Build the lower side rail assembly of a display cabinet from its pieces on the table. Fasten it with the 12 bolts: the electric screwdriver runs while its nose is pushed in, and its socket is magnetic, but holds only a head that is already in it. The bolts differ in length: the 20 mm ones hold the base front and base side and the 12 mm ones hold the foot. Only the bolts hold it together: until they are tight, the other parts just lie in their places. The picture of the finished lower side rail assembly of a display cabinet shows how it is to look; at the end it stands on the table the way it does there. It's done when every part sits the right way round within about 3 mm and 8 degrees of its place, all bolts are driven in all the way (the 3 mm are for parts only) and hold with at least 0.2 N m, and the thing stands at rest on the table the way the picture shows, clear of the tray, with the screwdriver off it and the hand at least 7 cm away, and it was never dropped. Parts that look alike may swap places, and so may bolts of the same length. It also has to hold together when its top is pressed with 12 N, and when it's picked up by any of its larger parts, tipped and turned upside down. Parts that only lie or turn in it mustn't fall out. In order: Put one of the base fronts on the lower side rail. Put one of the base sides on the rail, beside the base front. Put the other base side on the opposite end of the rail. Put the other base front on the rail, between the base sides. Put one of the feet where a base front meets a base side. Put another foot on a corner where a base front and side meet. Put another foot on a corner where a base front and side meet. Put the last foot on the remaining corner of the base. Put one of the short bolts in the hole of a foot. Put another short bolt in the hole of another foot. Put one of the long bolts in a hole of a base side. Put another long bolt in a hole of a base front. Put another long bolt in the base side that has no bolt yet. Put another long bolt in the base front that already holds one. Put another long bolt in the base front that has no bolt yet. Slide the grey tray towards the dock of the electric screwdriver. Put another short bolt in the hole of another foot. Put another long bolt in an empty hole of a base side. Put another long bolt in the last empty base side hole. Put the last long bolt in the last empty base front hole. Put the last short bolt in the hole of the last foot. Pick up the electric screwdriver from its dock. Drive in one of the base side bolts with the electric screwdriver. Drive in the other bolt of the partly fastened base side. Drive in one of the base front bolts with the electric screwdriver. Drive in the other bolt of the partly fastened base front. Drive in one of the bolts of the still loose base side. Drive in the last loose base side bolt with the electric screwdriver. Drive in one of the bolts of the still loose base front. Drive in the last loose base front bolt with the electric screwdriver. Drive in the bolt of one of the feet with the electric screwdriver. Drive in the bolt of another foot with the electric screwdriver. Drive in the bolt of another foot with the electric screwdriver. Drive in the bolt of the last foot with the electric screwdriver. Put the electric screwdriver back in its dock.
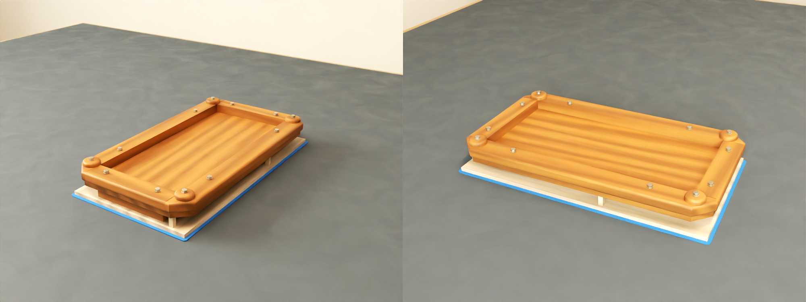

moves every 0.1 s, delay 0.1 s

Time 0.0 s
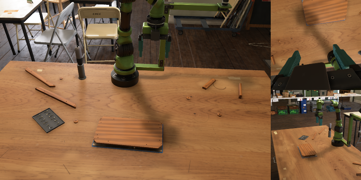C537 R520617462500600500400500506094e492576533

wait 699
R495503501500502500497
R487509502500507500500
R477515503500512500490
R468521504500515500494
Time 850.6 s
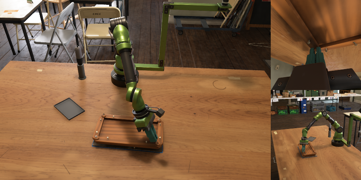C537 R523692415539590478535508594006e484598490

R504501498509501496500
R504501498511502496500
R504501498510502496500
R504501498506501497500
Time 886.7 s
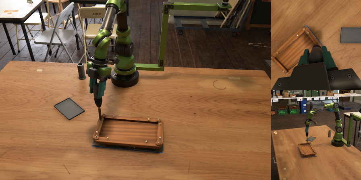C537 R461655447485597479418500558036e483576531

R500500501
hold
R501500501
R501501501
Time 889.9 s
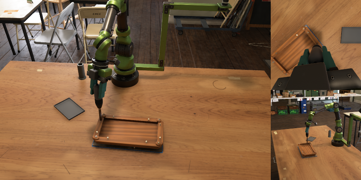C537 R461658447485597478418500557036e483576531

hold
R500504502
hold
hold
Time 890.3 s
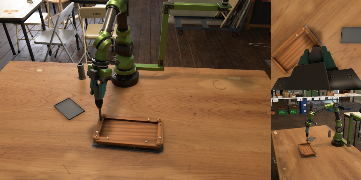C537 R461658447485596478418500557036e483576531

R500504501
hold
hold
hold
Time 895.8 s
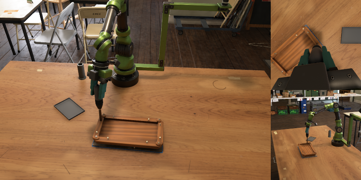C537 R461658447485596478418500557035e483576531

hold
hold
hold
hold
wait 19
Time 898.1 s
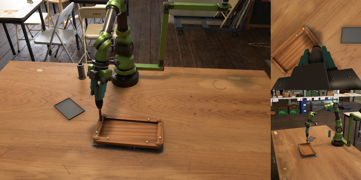C537 R461658447485596478418500557035e483576531

hold
hold
hold
hold
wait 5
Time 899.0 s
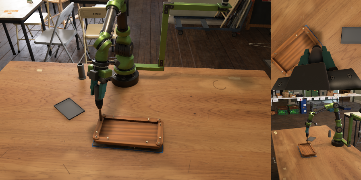C537 R461658447485596478418500557035e483576531

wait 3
R500502500
R499499500
R499496499
R499494500
R499488498
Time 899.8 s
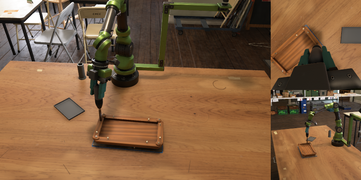C537 R461658447485597479418500557035e483576531

R499482495
R499483486500499500500
R497489473
R495493466500498500500
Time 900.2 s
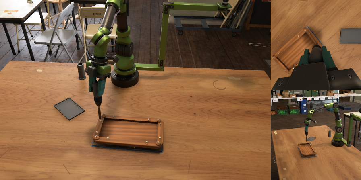C537 R460651442486597480418500557035e481577526

R495494465500498500500
R496495471500499500500
R497497481500499500500
R498499490
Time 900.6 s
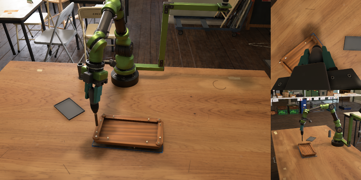C537 R459649428486597480417499555035e479581515

R500501496
hold
hold
hold
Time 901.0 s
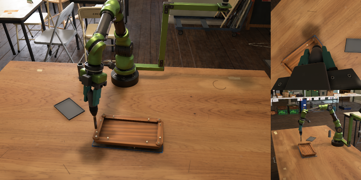C537 R459650427486597480416500555035e478582514

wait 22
R500501500
R500503500
R500506501
R501508501
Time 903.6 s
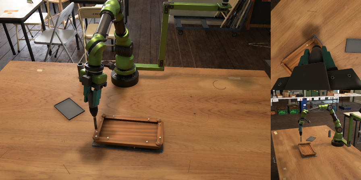C537 R459651427486597480416500555035e478582514

R500507500
R500505500
R500504500
R500502500
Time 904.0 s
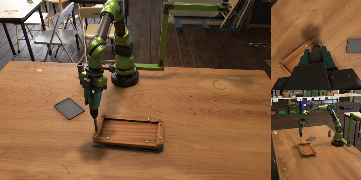C537 R459654427486597480416500555035e478582514

R500501500
hold
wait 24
R501500500
R501501500
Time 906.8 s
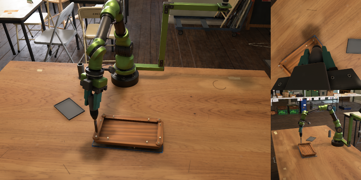C537 R459655427486597480416500555035e478582513

hold
R500500501
R500500501
R500501501
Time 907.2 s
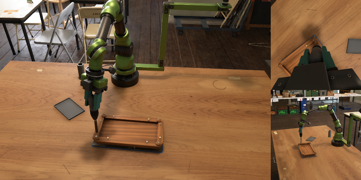C537 R459655427486597480416499555035e478582513

R500501501
R501502501
R501503501
R501504501
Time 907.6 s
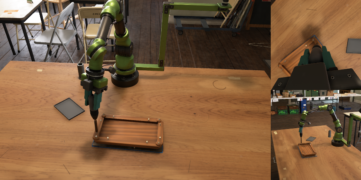C537 R459656427486597480416499555035e478582514

R501504501
R501505501
R501506501
hold
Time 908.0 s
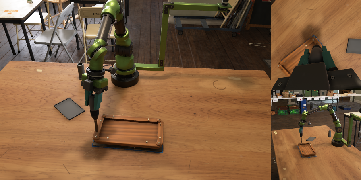C537 R459656427486597479416499555035e479582514

hold
hold
R501504500
hold
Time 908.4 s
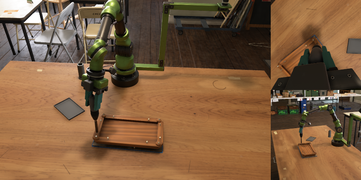C537 R459657427486597479416499555035e479582514

hold
R500504501
hold
hold
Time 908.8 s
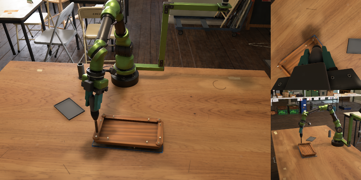C537 R459657427486597479416499555035e478582514

hold
R501504501
hold
hold
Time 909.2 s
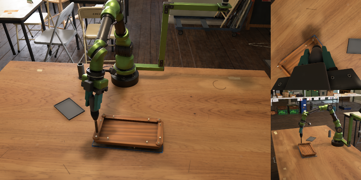C537 R459657427486597479416499555035e478582514

hold
R500504500
hold
hold
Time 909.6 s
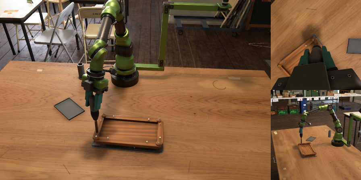C537 R459657427486597479416499555035e478582514

hold
R500504501
hold
R501504501
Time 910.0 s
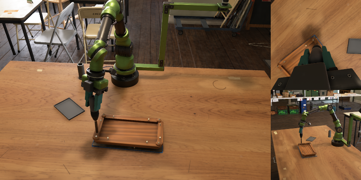C537 R459657427486597479416499555035e478582514

hold
hold
hold
hold
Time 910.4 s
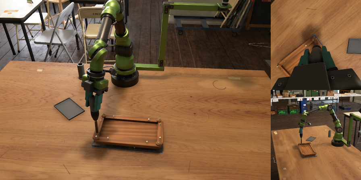C537 R459657427486597479416499555035e479582514

hold
hold
R500504500
hold
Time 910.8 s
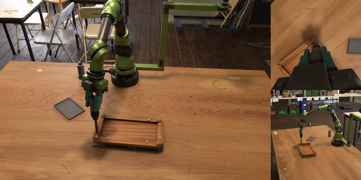C537 R459657427486597479416499555035e478582514

R500504501
hold
R501504501
hold
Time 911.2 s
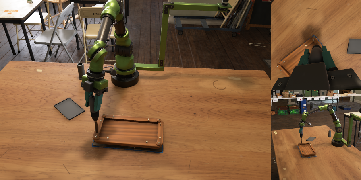C537 R459658427486597479416500555035e478582514

hold
hold
R500504501
hold
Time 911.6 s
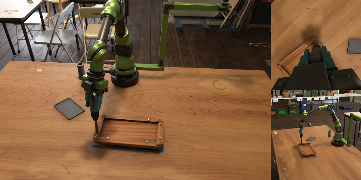C537 R459658427486597479416499555035e478582514

hold
hold
R501504501
hold
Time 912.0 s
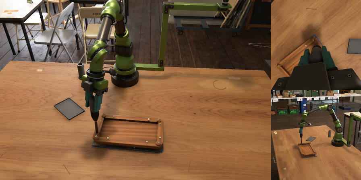C537 R459658427486597479416500555035e478582514

hold
hold
R500504501
hold
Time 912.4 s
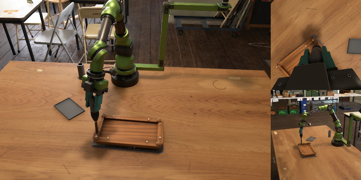C537 R459658427486597479416499555035e478582514

R500504500
hold
hold
hold
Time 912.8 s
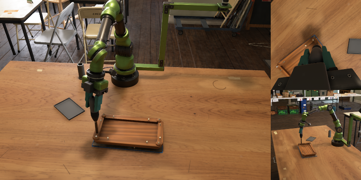C537 R459658427486597479416499555035e478582513

hold
hold
hold
hold
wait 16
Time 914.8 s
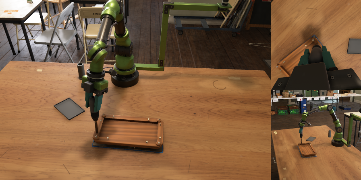C537 R459658427486597479416499555035e478582513

hold
R500502500
R500498500
R500495499
R500492499
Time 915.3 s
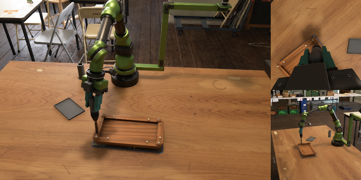C537 R459658427486597480416499555035e478582513

R503485497500499499500
R508481494499498499500
R515483488499496500500
R524488482500493500500
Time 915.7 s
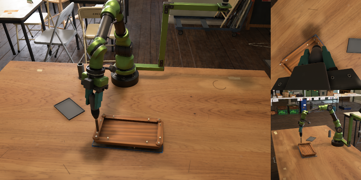C537 R462652425487597479415500553035e479582513

R524493482500493500500
R517496487500495500500
R509498493
R505500497
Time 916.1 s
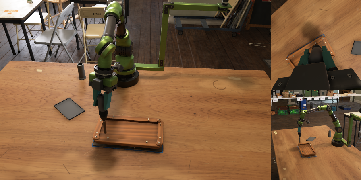C537 R470649419489597478411500545035e480584509

R502501499
R500501500500499500500
R500500500
hold
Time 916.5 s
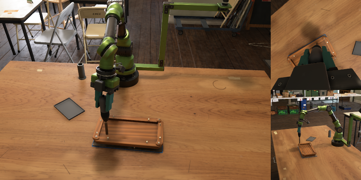C537 R471650418489597478410500545035e480585508

hold
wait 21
R501502500
R502505500
R502507500
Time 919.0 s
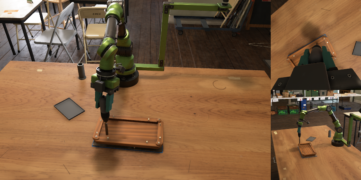C537 R472651418489597478410500545035e481585508

R501507500
R500506501
R500505500
R500503500
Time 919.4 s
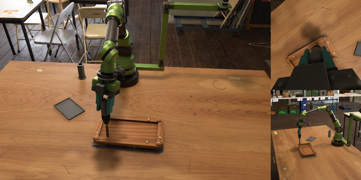C537 R472654418489597478410500544035e480585507

R500501500
R500500500
hold
hold
hold
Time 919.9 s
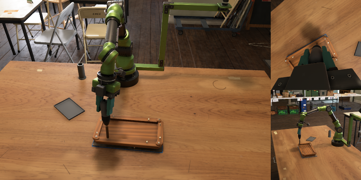C537 R472655418489597478410500544035e480585507

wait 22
R500500500
R500501500
hold
R500500500
hold
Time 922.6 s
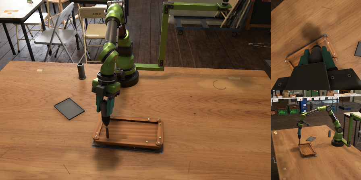C537 R472655418489597478410500544035e480585507

hold
R500501500
hold
R501502500
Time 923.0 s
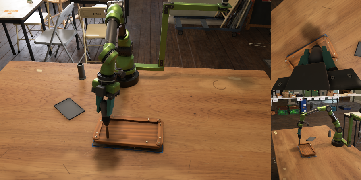C537 R472656418489597478410500544035e480585507

R501503501
R501504501
R500505501
R501506501
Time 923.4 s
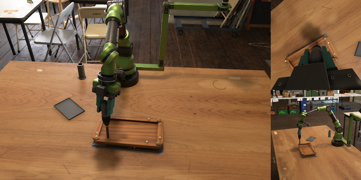C537 R472656419489597478410500544035e481585507

hold
hold
R500504501
hold
